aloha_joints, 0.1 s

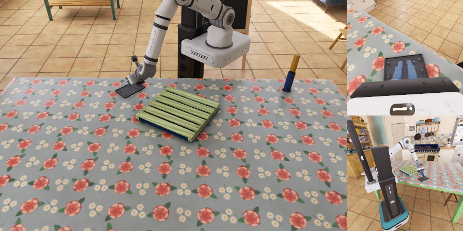R joints 92 55 99 -67 54 -34, -131 -530 819, -74 6 -67, 6 100 2, 12. Torso joints 518. Base. Camera 957 -1316 1672, -54 55 -64, 72 69 0
[1.614, 0.961, 1.734, -1.168, 0.940, -0.589, 0.11, 0.518, 0.000, 0.000, 0.000]

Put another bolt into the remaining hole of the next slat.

[1.634, 0.987, 1.764, -1.286, 0.946, -0.470, 0.11, 0.518, 0.000, 0.000, 0.001]
